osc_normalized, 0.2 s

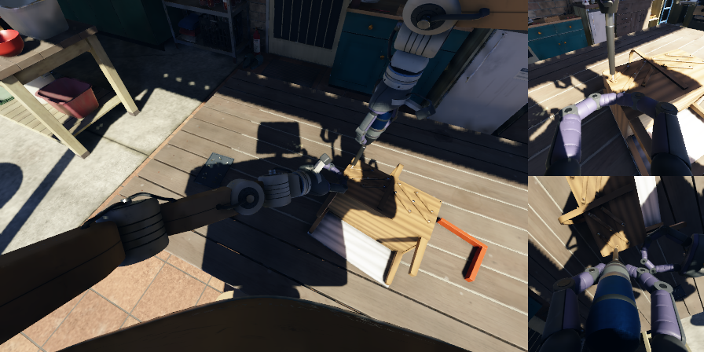R 484 -263 282, -1 -1 -100, -50 87 0, 23, tips 0 -21 145, 0 18 145. L 450 -213 176, 46 -80 -38, -87 -50 0, 0, tips 0 7 129, 0 -5 130. Base. Head 0 55. Camera 91 -2 676, 57 0 -82, 0 -100 0

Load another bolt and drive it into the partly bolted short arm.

[0.000, 0.000, -0.005, 0.000, 0.000, 0.000, 0.87, 0.000, 0.000, 0.000, 0.000, 0.000, 0.000, 0.000, 0.000, 0.000, 0.000, 0.000, 0.000, 1.00, 0.000, 0.000, 0.000, 0.000, 0.000, 0.000, 0.000, 0.000, 0.000, 0.000, 0.000]
